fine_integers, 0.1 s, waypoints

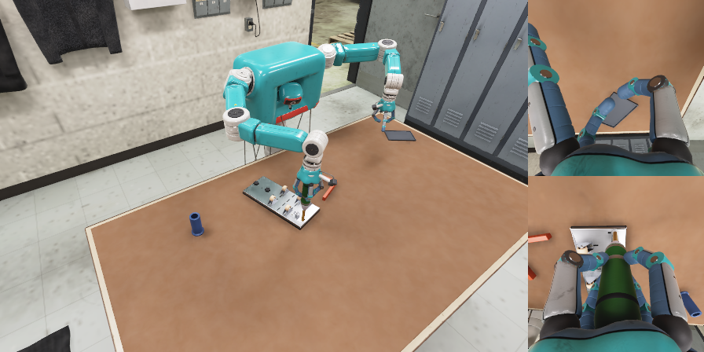R 569 -357 163, -2 -4 -100, -58 -81 4, 28, tips 0 -21 121, 22 0 122, 0 20 123, -19 0 122. L 421 329 139, -1 0 -100, -80 -60 0, 10, tips 0 12 111, 96 0 109, 0 -11 111, -96 0 109. Base. Camera 1071 -954 895, -60 48 -65, 63 78 0
56946,-35658,16333,29539,-9426,-72,2758,0,-2131,12148,2157,0,12184,0,1967,12272,-1931,0,12167,42079,32915,13873,28125,-13988,-91,954,0,1168,11091,9585,0,10894,0,-1126,11058,-9609,0,10854,0,0,0

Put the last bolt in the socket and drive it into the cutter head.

56839,-35727,15649,29513,-9432,-145,1345,0,675,10347,-2143,300,8387,0,-2423,8185,2160,300,8388,42117,32884,13925,27996,-14061,-13,966,0,1135,11100,9551,0,10970,0,-1137,11054,-9648,0,10854,30,-4,4
